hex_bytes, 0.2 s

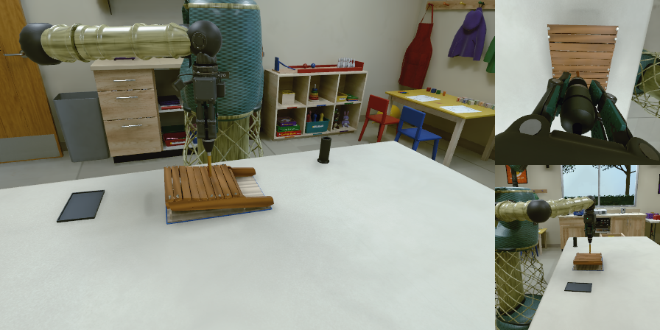R -105 286 792, 0 100 0, 1 0 100, 35. Base. Camera 517, 1 45 89, 100 -2 0

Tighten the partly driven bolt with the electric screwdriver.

7DD78A8037FD8014CBC61800800800
